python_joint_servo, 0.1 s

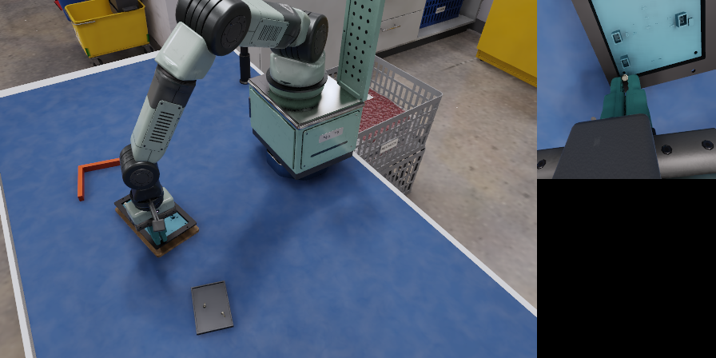R joints -31 58 -19 99 35 29 73, 477 114 812, 1 0 -100, -100 -10 -1, 6. Camera 574 795 1602, -37 -62 -69, -86 51 0
arm.servo_j([-0.538, 1.017, -0.335, 1.719, 0.611, 0.501, 1.282])
arm.gripper.move(0.006)

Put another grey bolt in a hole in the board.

arm.servo_j([-0.538, 1.023, -0.334, 1.714, 0.612, 0.500, 1.284])
arm.gripper.move(0.004)
